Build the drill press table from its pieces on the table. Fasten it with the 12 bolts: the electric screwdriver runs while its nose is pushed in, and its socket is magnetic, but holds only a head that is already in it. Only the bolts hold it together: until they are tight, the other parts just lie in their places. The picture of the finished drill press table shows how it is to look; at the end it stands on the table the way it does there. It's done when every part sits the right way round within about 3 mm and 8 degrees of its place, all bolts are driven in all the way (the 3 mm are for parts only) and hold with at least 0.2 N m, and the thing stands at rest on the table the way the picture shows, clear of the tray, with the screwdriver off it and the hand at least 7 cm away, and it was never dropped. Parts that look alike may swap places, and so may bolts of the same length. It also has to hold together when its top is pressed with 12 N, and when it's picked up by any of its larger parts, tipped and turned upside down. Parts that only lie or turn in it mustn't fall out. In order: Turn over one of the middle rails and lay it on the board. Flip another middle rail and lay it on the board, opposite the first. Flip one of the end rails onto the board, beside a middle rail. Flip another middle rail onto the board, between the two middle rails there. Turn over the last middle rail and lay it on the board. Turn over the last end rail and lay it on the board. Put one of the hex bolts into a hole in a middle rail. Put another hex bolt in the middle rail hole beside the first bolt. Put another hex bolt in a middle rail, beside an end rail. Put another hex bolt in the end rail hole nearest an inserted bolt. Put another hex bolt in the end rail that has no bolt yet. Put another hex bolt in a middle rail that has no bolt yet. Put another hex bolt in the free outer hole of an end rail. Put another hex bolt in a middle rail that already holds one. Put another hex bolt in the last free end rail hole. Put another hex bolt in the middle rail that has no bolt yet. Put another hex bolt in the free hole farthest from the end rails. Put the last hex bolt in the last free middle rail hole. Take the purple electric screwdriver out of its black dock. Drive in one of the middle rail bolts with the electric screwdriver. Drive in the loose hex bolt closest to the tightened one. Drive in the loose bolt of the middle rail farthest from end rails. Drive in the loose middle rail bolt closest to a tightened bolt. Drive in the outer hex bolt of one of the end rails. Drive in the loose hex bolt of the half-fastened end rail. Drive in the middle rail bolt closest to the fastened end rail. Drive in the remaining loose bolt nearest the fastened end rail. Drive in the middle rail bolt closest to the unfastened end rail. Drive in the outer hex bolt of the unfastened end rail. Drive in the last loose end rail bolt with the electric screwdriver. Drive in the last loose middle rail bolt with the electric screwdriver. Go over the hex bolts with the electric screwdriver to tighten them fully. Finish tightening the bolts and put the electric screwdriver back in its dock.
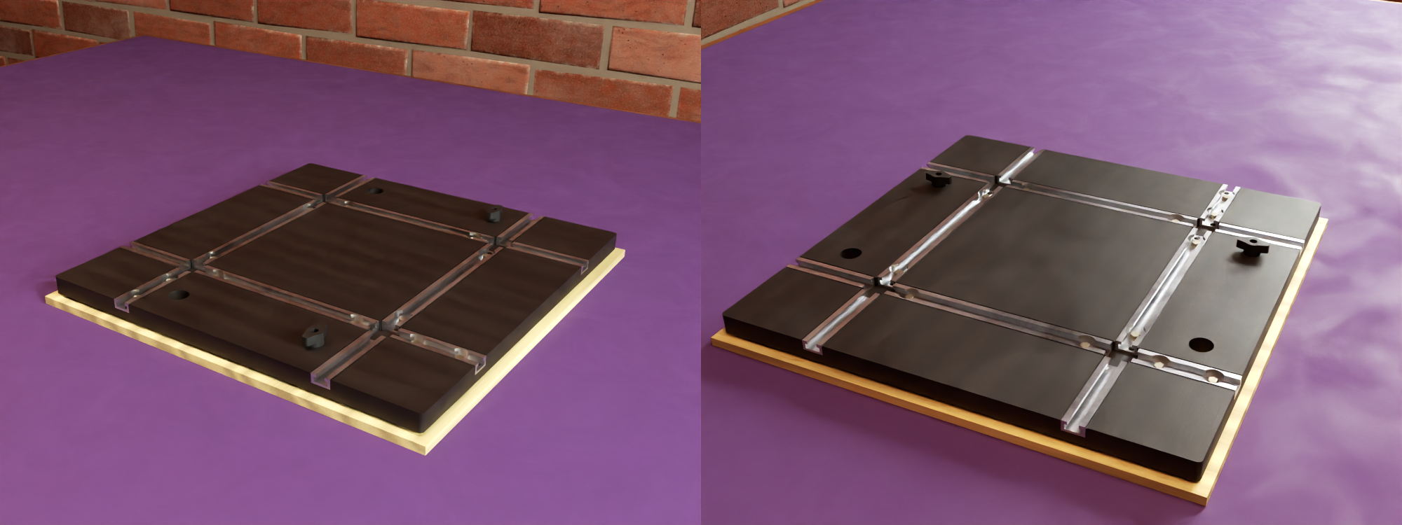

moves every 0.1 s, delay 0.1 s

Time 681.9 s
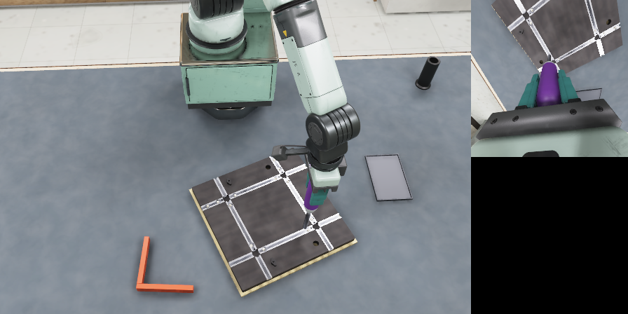C554 R538715385500600500491500600034e507606442

R460497480
R468502483
R474505487
R483505492
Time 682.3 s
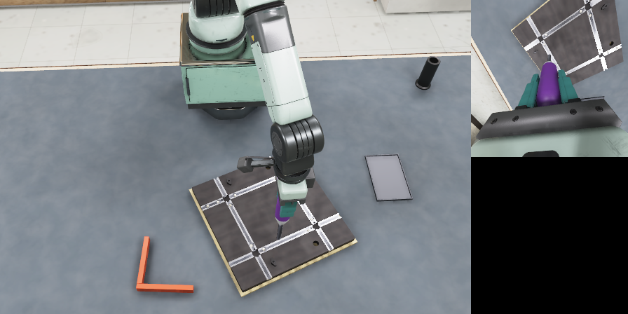C554 R522715377500600500491500600034e500608438

R490503494
R495501497
hold
R500499500
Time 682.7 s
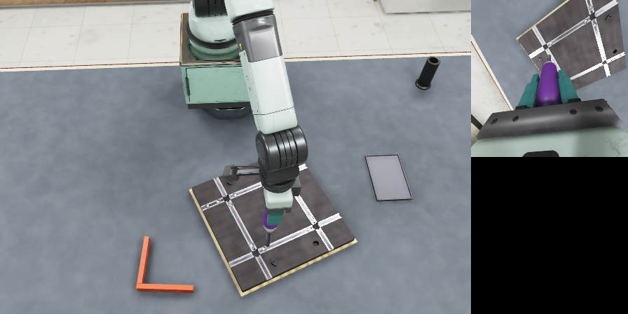C554 R518716375500600500491500600034e498609437

hold
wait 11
R499502500
R497506499
R496508500
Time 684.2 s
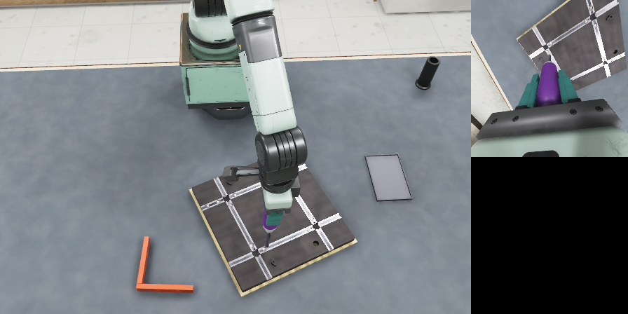C554 R517718375500600500491500600034e498610437

R498507500
R500504499
R501503499
R501502500
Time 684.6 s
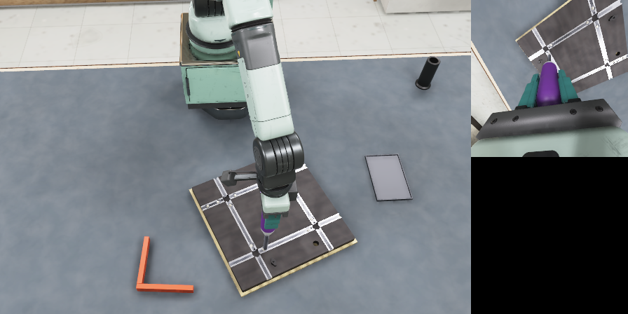C554 R517720374500600500491500600034e498611436

R500501500
R501501500
hold
R502500500
